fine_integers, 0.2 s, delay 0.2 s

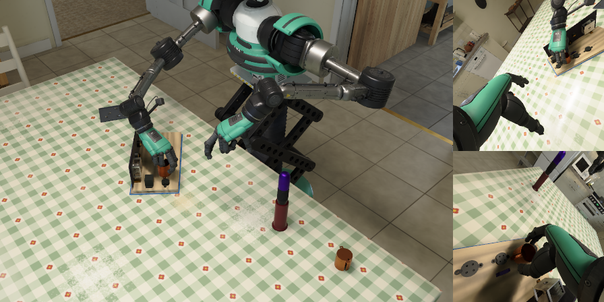R 517 129 55, 0 0 -100, -28 96 0, 53, tips 15 13 125, 24 81 125, 6 81 126, -10 40 66, -21 39 59. L 422 379 237, 0 0 -100, -90 43 0, 96, tips 15 12 123, 24 -106 124, 6 -105 125, -10 -40 66, -21 -39 60. Base. Camera 989 1219 1069, -43 -64 -63, -83 56 -1
51653,12906,5537,-4450,31096,7,5317,1501,1255,12451,2383,8051,12548,596,8094,12586,-1013,3987,6611,-2143,3936,5936,42153,37893,23697,16816,-26499,-13,9600,1498,1189,12311,2359,-10563,12423,594,-10531,12510,-980,-4008,6583,-2080,-3918,5985,0,0,0

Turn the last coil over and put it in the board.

51561,12579,7252,-4383,31109,6,5326,1505,1240,12452,2382,8114,12547,592,8143,12581,-1016,3978,6612,-2136,3902,5967,41496,39485,24540,17476,-26061,-12,8258,1490,180,12413,2358,-9104,12537,593,-9448,12520,-957,-4067,6557,-2065,-3919,6002,0,1,0
